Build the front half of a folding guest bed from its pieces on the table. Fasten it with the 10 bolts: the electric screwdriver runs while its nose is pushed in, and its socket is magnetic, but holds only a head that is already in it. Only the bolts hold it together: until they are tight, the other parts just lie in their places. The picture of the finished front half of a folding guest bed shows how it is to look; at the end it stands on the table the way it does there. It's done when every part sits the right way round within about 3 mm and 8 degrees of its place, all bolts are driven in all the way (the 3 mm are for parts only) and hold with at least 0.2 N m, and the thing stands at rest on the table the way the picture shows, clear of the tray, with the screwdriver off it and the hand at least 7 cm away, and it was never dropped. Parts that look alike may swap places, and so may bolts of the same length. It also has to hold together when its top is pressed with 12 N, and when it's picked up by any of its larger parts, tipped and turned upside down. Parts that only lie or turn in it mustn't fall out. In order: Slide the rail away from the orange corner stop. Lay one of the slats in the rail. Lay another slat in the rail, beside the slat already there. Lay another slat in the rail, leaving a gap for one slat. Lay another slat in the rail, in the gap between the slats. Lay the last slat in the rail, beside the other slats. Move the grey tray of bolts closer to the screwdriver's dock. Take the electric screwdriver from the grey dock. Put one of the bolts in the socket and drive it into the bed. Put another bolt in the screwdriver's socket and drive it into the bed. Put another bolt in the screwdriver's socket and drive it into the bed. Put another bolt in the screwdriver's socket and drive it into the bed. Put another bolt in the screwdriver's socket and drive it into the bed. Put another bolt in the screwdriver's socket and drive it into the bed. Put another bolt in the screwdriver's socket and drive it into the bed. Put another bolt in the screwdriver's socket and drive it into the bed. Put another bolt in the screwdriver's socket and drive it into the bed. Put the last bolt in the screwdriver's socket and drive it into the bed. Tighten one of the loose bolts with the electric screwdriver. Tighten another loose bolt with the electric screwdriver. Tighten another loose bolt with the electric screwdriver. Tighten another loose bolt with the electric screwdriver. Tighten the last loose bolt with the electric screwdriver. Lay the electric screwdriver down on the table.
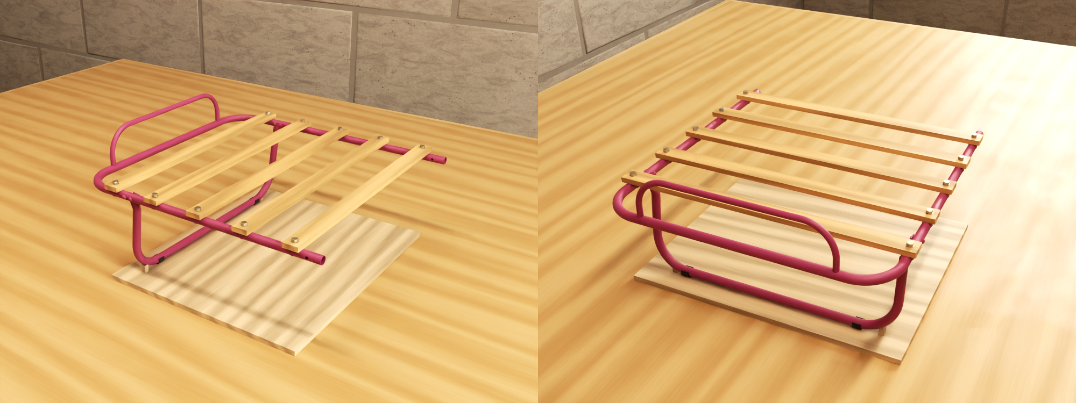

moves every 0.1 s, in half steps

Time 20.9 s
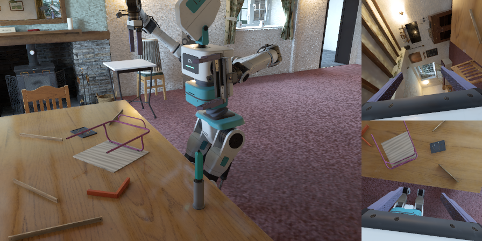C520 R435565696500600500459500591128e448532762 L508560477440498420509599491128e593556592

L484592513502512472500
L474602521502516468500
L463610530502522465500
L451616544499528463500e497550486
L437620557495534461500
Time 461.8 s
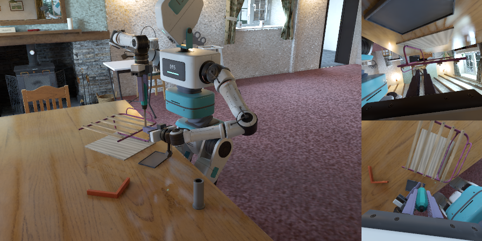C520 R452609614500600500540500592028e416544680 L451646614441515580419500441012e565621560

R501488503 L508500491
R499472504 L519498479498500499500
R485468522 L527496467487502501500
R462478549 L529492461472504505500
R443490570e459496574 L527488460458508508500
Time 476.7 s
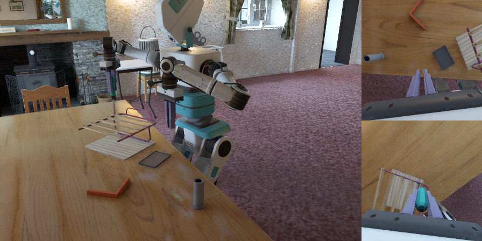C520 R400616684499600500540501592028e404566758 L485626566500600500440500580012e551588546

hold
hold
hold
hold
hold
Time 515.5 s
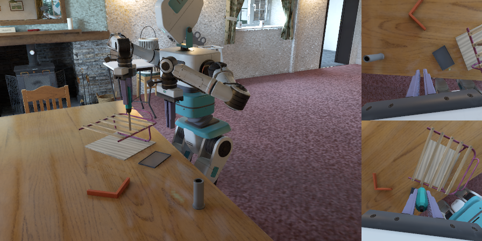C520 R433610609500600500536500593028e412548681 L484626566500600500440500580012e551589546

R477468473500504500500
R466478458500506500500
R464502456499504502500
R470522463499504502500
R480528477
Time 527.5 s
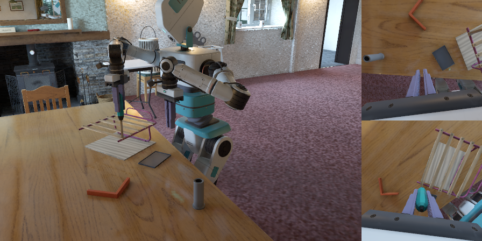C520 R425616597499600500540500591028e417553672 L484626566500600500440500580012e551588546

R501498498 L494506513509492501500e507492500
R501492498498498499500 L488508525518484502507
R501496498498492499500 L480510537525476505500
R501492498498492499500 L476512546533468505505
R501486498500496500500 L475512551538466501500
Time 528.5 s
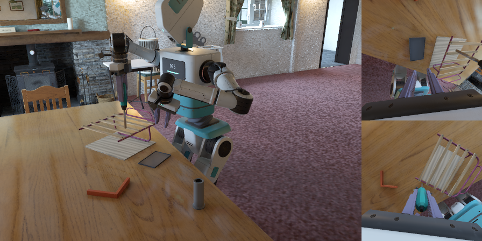C520 R431605602499600500525500597028e418548674 L472631591486582555409468525040e554593548

R574502565500458500500 L471512553544470489500
R577512564501458498500e480490533 L472510551545472487506
R573532559501460498500 L474510550544476484500
R562556552501466498500 L475508548544476484505
R546578539501474498500 L475506548544478481500
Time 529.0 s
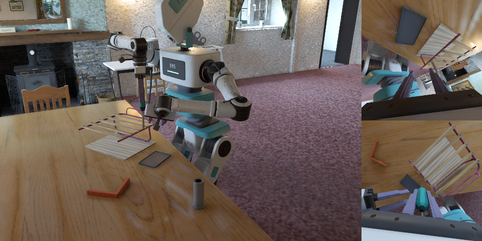C520 R450614618499600499489501599028e412547683 L465634605479555581403479489051e554601549

R536588529503480499500 L477504545542482480504
R532584524503484499500 L479504541540486481500
R529568522501488498500e494524491 L484504535532490485500
R520548516499490497500 L489502524521492490500
R510528510500494500500 L494500513513496495500
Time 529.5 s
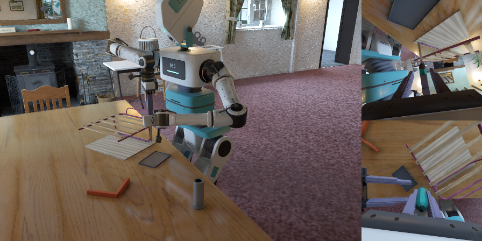C520 R457633623500600500476500597028e409555681 L460635614476533592403499475055e552609551

R504510505 L497500505507498497500
R502500501500500500500 L500500500501500498504
L502500501
hold
hold
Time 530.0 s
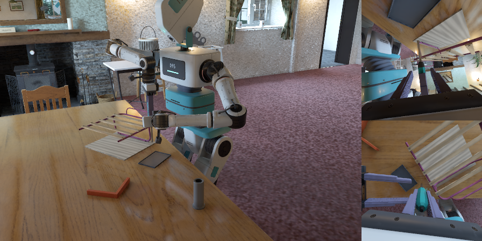C520 R458634624500600500476500597028e409556680 L460635615477531592403500475059e551609552

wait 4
L500500500500500500503
L499502504500500500494
L496508517
L491512530500500500485
L489512538
L490512539500500500497
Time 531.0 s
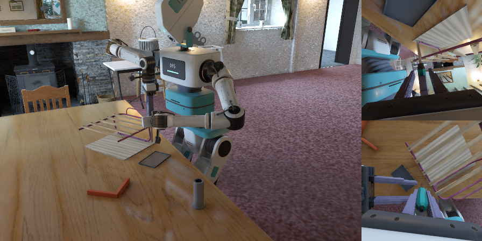C520 R458634624500600500476500597028e409556680 L458637620477531592403501475047e549611552

L491512535
L492510526
L495504514
L499502504
hold
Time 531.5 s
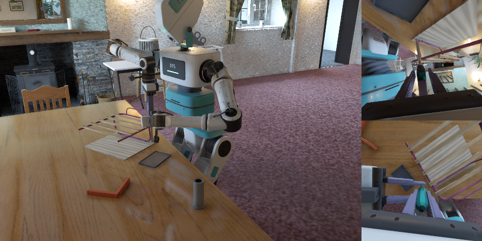C520 R458634624500600500476500597028e409556680 L457639626477531592403500475044e547614553

L501500498500500500460
L501500498500500500460
L500500500499500502460
hold
L498500499500500500471
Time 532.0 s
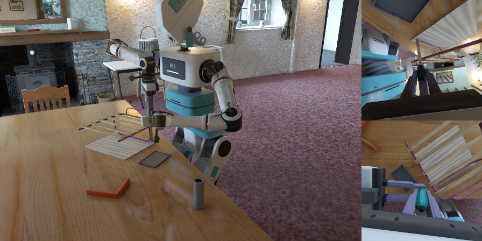C520 R458634624500600500476500597028e409556680 L457639626477531592403500476028e547614553

hold
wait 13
R502498501500500500528
R502500501
hold
hold
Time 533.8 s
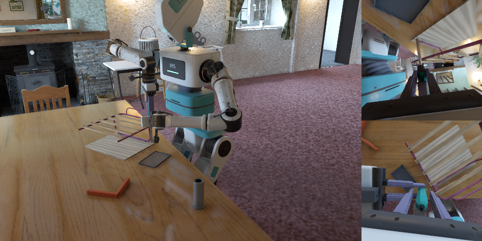C520 R458634624500600500476500597056e409556680 L457639626477532592403500475028e547614553

hold
R500500500
hold
R500488500
R500470500
R500446500
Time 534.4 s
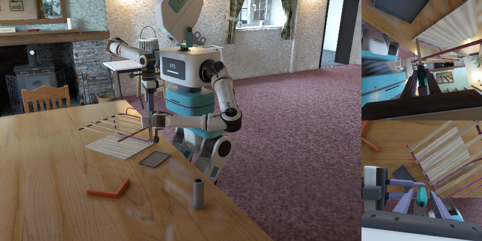C520 R458629624500600500476500597056e409554681 L457639626477532592403500475028e547614553

R500424500
R500414500
R500416500
R501432498e514466507 L504498493496498499500
R501454498 L510496482488498497500
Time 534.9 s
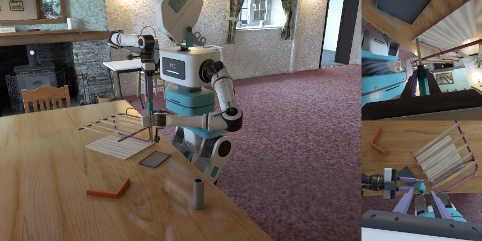C520 R458608623500600500476500597056e412545684 L457639625476534591403500475028e548613553

R501474498 L516494470476500493500
R500490500 L524492458465502491500
L529492447459500489500
L533492438455500489500
L535494434453500487500
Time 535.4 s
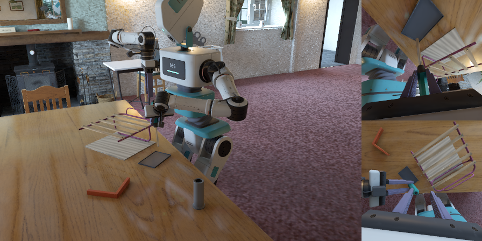C520 R458606623500600500476500597056e413543684 L465637611481567571403500475028e551600549

L535496434453500487500e505452489
L535500434453502487500
R500500500 L535500434453502487500
L535506434453500487500
L536516433453500487500
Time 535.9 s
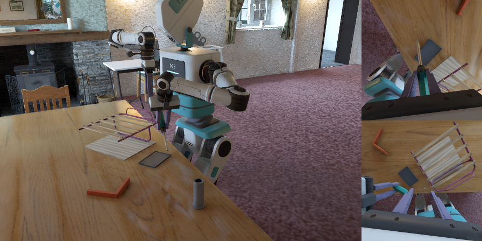C520 R458606623500600500476500597056e413544684 L475639592491594533403500475028e551590547

L534530431453500487500
L533542430453500487500
L530556431453502487500
L529570433456502487500
L527578439459500489500
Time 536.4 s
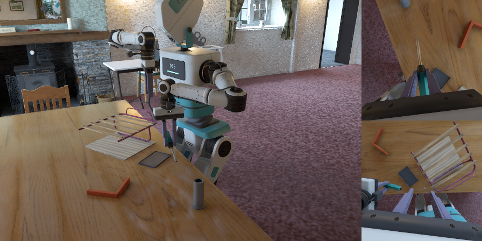C520 R458606623500600500476500597056e413544684 L483654573503599490403500475028e549591547

L526578448462500491500
L521570461471500493500e491522503
L514560476482500495500
L509552487492500497500
L506548495
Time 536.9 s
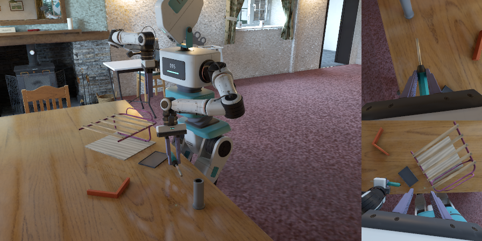C520 R458606623500600500476500597056e413544684 L488672564508595470403500475028e547597548

L503540499500500500500
L501532503
L499524502
L500516500
L502510501
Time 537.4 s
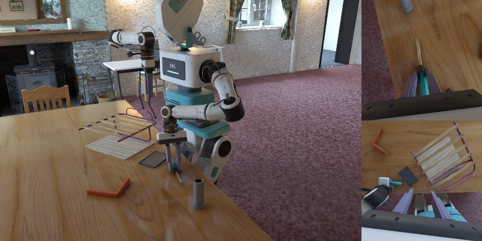C520 R458606623500600500476500597056e413544684 L488679564508595470403500475028e547601548

hold
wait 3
L501504503500500500528
hold
hold
hold
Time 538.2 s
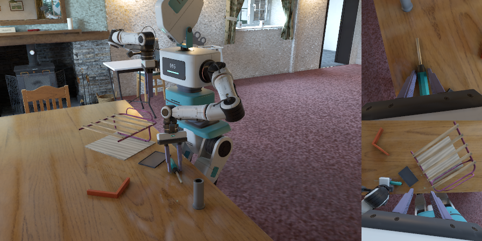C520 R458606623500600500476500597056e413544684 L488679565508595470403500475049e547601548

hold
hold
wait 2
L498492499
L498478499
L501460498
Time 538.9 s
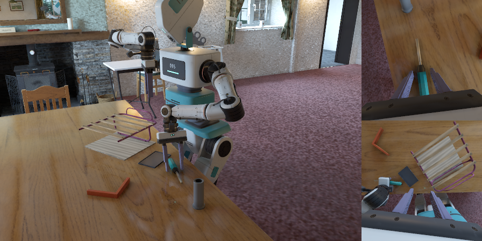C520 R458606623500600500476500597056e413544684 L487677565507595470403499475056e547600548

L501442498
L499426497
L501414498
L503414499
L503426499
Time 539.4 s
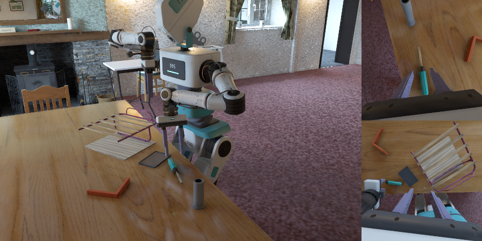C520 R458606623500600500476500597056e413544684 L488657564507595470403499475056e548593547

L502442501e495472497
L502460501
L499478502
L500492500e497490498
hold
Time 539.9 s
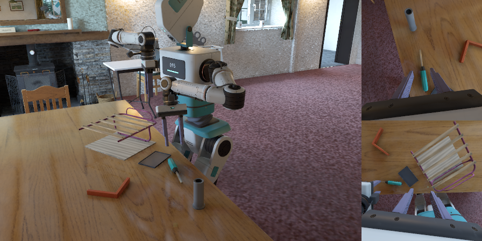C520 R458606623500600500476500597056e413543684 L488647565507595470403499475056e547588546

hold
hold
hold
hold
hold
